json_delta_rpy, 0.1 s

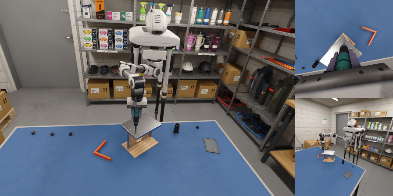R 827 -180 1094, 0 0 -100, 2 -100 0, 32. Base. Camera 1649 -239 1700, -86 12 -50, 10 99 7

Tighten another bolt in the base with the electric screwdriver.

{"arm": {"grip": 0.00}}
